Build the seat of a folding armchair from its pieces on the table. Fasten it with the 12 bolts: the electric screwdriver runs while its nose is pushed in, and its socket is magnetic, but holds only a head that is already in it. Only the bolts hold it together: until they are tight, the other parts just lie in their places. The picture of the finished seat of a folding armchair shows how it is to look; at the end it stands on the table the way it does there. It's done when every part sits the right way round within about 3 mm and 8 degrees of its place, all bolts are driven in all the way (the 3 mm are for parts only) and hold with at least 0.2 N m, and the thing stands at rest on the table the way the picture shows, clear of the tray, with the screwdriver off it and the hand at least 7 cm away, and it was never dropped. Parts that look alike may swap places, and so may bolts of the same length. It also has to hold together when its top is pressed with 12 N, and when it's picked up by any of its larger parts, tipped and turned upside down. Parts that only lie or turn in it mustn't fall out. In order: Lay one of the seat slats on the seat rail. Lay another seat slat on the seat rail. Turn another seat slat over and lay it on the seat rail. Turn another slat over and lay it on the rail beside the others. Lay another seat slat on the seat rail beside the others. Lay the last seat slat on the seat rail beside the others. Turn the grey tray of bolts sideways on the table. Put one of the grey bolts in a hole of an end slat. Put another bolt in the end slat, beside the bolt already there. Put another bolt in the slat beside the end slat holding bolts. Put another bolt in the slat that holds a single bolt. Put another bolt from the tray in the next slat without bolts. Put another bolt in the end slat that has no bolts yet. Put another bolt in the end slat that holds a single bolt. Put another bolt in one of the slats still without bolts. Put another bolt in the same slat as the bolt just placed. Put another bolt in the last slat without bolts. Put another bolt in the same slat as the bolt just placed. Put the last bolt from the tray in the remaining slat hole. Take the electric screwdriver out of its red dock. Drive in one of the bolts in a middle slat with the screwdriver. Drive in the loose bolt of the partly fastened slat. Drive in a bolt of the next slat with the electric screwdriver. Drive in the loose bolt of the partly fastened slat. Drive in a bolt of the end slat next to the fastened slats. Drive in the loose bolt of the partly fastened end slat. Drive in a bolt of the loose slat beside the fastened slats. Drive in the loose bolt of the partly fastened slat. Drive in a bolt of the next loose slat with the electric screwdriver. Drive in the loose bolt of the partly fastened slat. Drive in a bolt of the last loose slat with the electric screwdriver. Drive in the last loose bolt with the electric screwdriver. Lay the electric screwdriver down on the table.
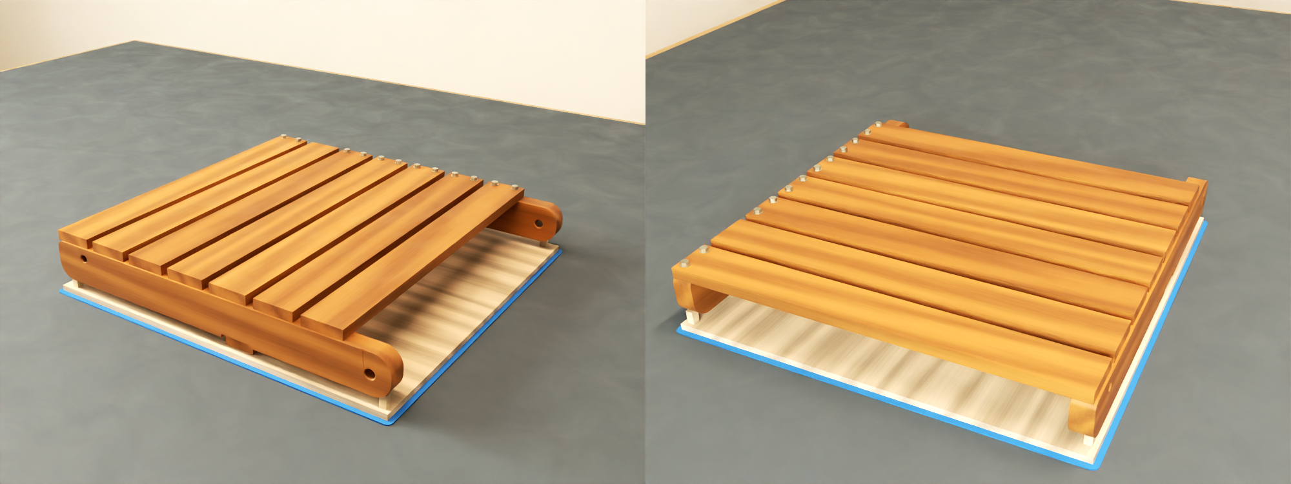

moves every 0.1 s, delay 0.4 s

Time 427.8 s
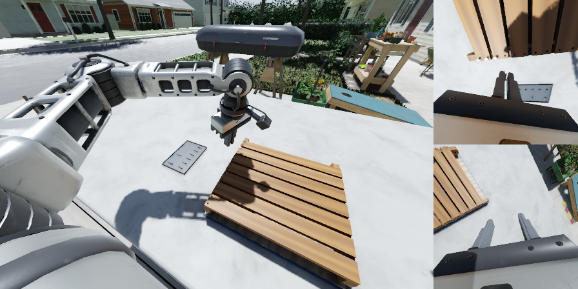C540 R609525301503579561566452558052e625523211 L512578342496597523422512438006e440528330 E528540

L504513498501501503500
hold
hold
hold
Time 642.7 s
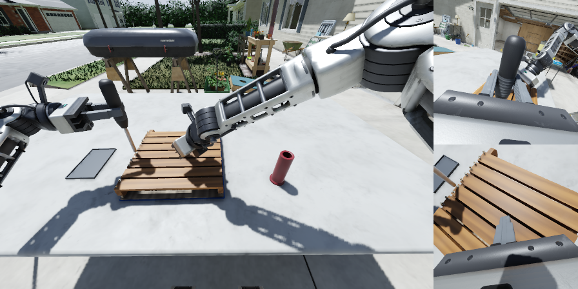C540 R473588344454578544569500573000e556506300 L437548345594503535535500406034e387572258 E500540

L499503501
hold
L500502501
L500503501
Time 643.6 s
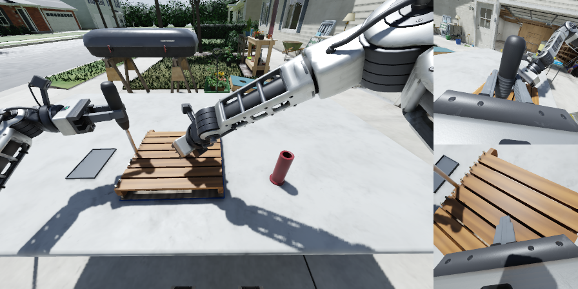C540 R473588344454578544569499573000e556506300 L437549345594502535535500406034e388573258 E500540

L500507501
L500507501
L499506501
hold
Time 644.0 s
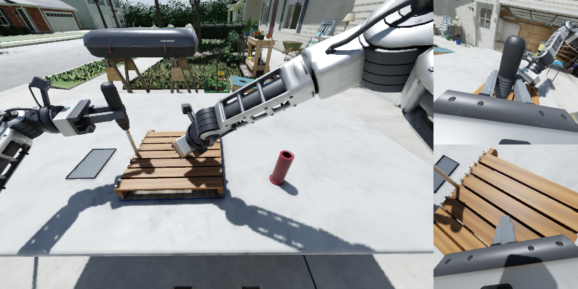C540 R473588344454577544569499573000e556506301 L436550345594502535535500406034e388573258 E500540

L500507500
hold
hold
hold
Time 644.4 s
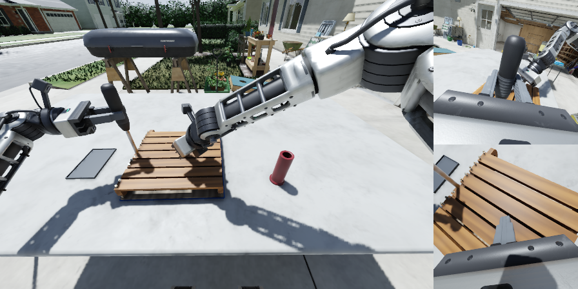C540 R473588344454577544569499573000e556506301 L436551345593501536536500407034e388573258 E500540

hold
hold
hold
hold
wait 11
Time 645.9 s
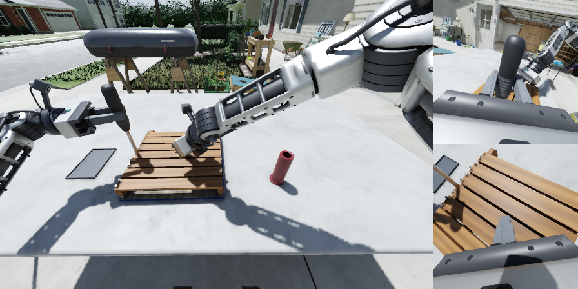C540 R473588344454577544569499573000e556506301 L436551345594501535535501406034e388574258 E500540

hold
hold
hold
hold
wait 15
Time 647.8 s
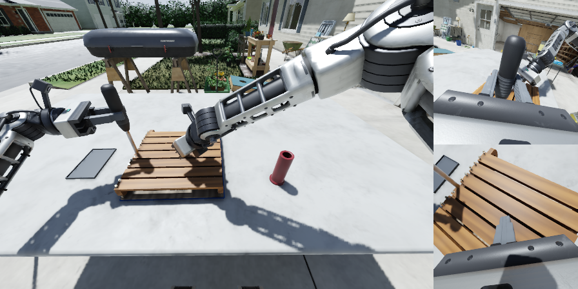C540 R473588344454577544569499573000e556506301 L436551345594501535535501406034e388574258 E500540

hold
hold
hold
hold
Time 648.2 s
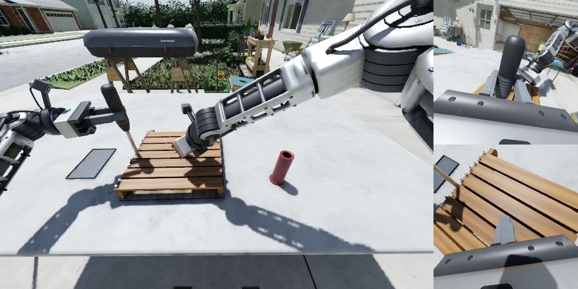C540 R473588344454577544569499573000e556506301 L436551345594501535535501406034e388574258 E500540

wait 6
L500501501
L500492501
L500490494
L500489483
R500507499 L500495478
R500498499 L500499478e495503480
R500494492 L500499484
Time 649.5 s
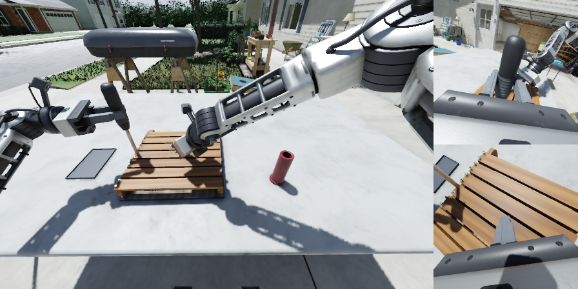C540 R473588344454577544569500573000e556506300 L437550345594502535535500406034e388573258 E500540

R500492482
R501497477
R501503478e500495498
R500504485
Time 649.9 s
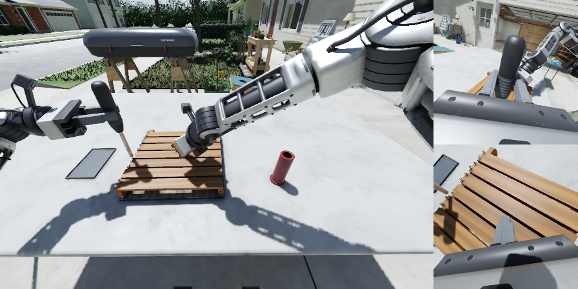C540 R473587343455578543569500573000e556506300 L437547336594503535535499406034e385572250 E500540

R500502493
hold
hold
hold
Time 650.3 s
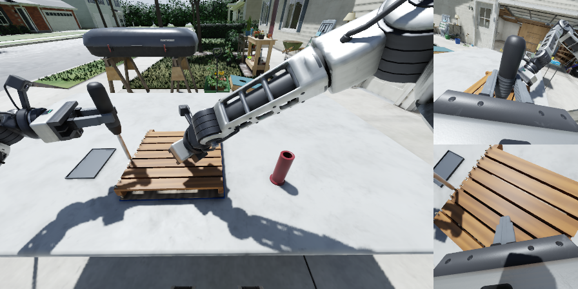C540 R473586335455579543569500573000e557503298 L437547335594503535535499406034e385573249 E500540

hold
hold
hold
hold
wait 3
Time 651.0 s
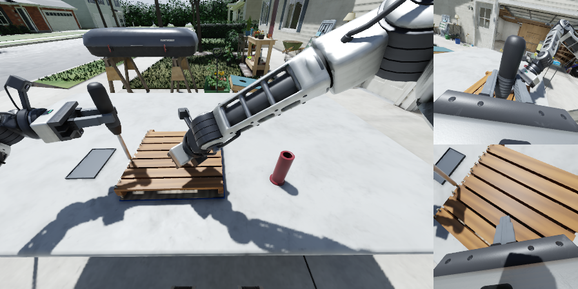C540 R473586333455579543569500573000e557502298 L437547335594503535535499406034e385573249 E500540

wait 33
R500501500 L500500500
R500502500 L500501500
R500503500 L501502500
L501502500
R500502500 L500501500
R500502500 L500501500
R500502500 L500501500
R500503500 L500502500
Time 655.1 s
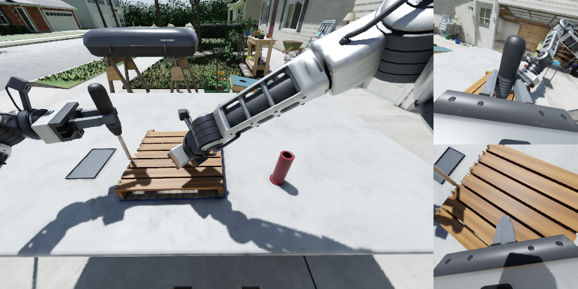C540 R473587333455579543569500573000e557503299 L437548335594503535535499406034e385573249 E500540

R500504500 L500502500
R500505500 L500502500
L499503500
L499504501
